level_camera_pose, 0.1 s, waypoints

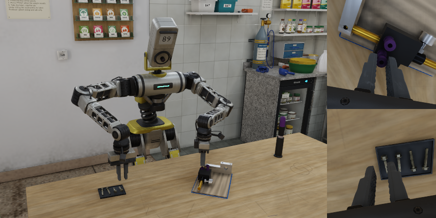R -172 697 1222, 1 100 0, -91 1 -41, 18. L 197 696 1365, 0 100 0, -8 0 -100, 15. Base. Camera 779, 0 30 95, 100 -1 0
R457674555501600500409501459018 L549674591500600500492500400015 B500500500

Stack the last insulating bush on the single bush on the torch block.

R457674556 L549675591500600500492500400000
